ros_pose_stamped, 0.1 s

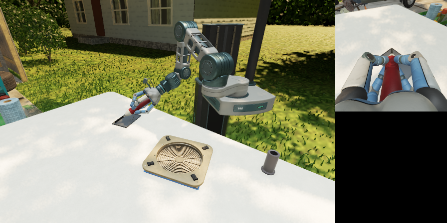R -27 -521 77, 17 -85 -50, -75 22 -62, 27, tips 0 -21 156, 23 0 156, 0 25 156, -23 0 157. Base. Camera 879 -498 523, -87 15 -47, 17 98 0
pose: {position: {x: -0.0273, y: -0.5212, z: 0.0769}, orientation: {x: 0.404, y: -0.768, z: 0.477, w: 0.141}}
gripper: {position: 0.0270}
thumb: {thumb_x: 0.0000, thumb_y: -0.0206, thumb_z: 0.1562}
index: {index_x: 0.0234, index_y: 0.0000, index_z: 0.1560}
middle: {middle_x: 0.0000, middle_y: 0.0254, middle_z: 0.1559}
ring: {ring_x: -0.0227, ring_y: 0.0000, ring_z: 0.1570}
base: {forward: 0.0000, left: 0.0000, turn_left: 0.000}

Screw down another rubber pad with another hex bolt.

pose: {position: {x: -0.0269, y: -0.5219, z: 0.0770}, orientation: {x: 0.407, y: -0.766, z: 0.477, w: 0.144}}
gripper: {position: 0.0121}
thumb: {thumb_x: 0.0010, thumb_y: 0.0003, thumb_z: 0.1452}
index: {index_x: -0.0127, index_y: 0.0000, index_z: 0.1330}
middle: {middle_x: 0.0030, middle_y: -0.0116, middle_z: 0.1318}
ring: {ring_x: 0.0173, ring_y: 0.0000, ring_z: 0.1281}
base: {forward: 0.0000, left: -0.0001, turn_left: 0.000}
